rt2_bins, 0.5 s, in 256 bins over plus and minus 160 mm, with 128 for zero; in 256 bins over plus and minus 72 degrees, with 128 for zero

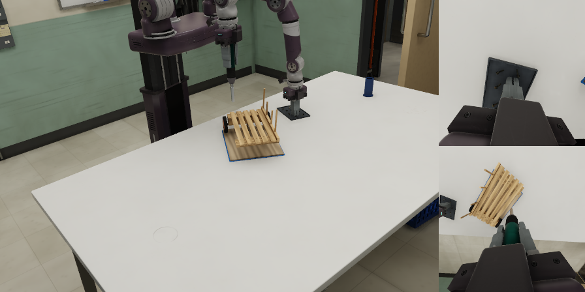R 392 -189 361, 0 0 -100, 1 -100 0, 31. L 431 220 15, 0 0 -100, -51 -86 0, 2. Base. Camera 1249 -1344 794, -56 69 -47, 80 60 -8

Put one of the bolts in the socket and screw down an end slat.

0 128 128 128 128 128 128 198 127 128 133 128 128 129 245 128 128 128
